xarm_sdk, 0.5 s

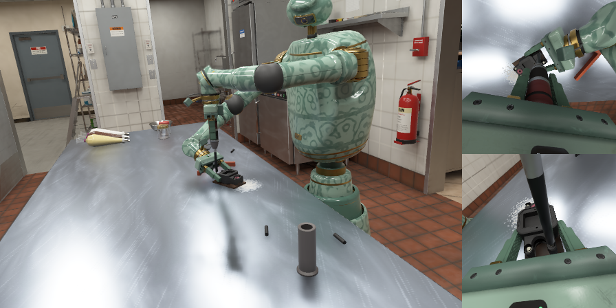R 488 34 27, -44 80 -42, 88 48 0, 65. L 515 18 189, 1 -1 -100, -28 -96 1, 34. Base. Camera 785 1241 480, -25 -93 -28, -96 28 -8
right.set_servo_cartesian([487.7, 34.0, 26.9, -179.4, -65.5, 117.9])
right.set_gripper_position(503)
left.set_servo_cartesian([515.1, 18.2, 189.3, 179.6, -0.9, -16.4])
left.set_gripper_position(259)
base.move(0.0, 0.0, 0.0)

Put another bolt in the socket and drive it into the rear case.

right.set_servo_cartesian([488.0, 34.0, 25.4, -179.6, -65.3, 118.1])
right.set_gripper_position(426)
left.set_servo_cartesian([515.5, 18.1, 176.5, 179.6, -0.9, -16.4])
left.set_gripper_position(182)
